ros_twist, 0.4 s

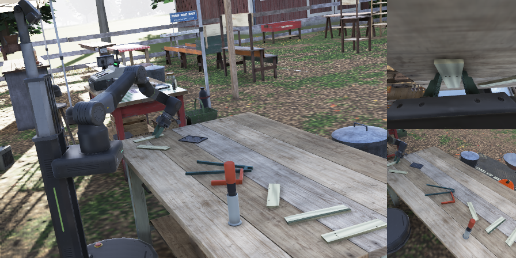R 297 531 16, -60 -29 -74, 44 -90 -1, 44. Base. Camera 603 -1998 740, -3 96 -27, 99 -1 -11

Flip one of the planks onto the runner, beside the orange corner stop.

twist: {linear: {x: 0.002, y: -0.002, z: 0.020}, angular: {x: 0.00, y: 0.00, z: 0.00}}
gripper: {position: 0.039}
cmd_vel: {linear: {x: 0.000, y: 0.000}, angular: {z: 0.000}}
